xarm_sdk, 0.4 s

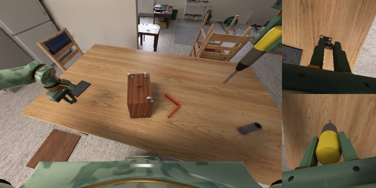R 447 -388 441, -1 9 -100, 99 13 0, 37. L 439 403 121, 0 0 -100, -95 32 0, 17. Base. Head 0 54. Camera 146 0 587, 59 0 -81, 0 -100 0
right.set_servo_cartesian([446.7, -388.4, 440.9, 179.8, -5.2, 97.7])
right.set_gripper_position(287)
left.set_servo_cartesian([438.7, 403.4, 121.4, -179.9, 0.2, -108.7])
left.set_gripper_position(135)
base.move(0.0, 0.0, 0.0)
head.move(0.0, 53.9)

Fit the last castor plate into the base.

right.set_servo_cartesian([446.7, -388.3, 442.1, 180.0, -5.2, 97.6])
right.set_gripper_position(0)
left.set_servo_cartesian([427.8, 309.3, 155.6, -179.9, -0.4, -126.8])
left.set_gripper_position(111)
head.move(0.0, 53.8)
